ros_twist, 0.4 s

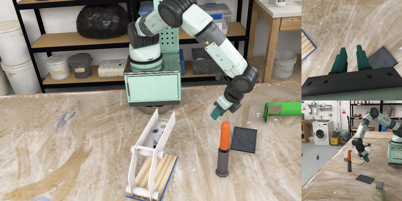R 305 261 902, -36 -32 -88, -67 74 0, 26. Camera 1247 88 1579, -84 -8 -54, -4 100 -8

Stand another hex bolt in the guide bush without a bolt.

twist: {linear: {x: -0.066, y: 0.174, z: -0.117}, angular: {x: -0.34, y: 0.45, z: -0.41}}
gripper: {position: 0.023}
